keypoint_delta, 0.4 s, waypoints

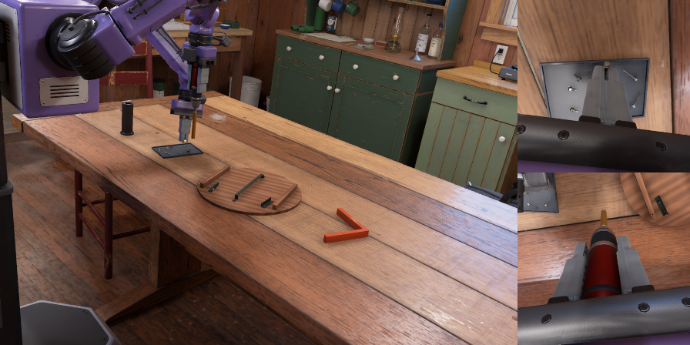R -138 371 1485, 0 100 0, 74 0 -67, 31. L -181 580 1617, -1 96 -30, -91 -13 -39, 2. Base. Camera 639, 5 38 92, 99 -12 0

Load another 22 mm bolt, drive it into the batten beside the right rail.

R498499500524500480479500522 L508514508512455419523456416 B500500500
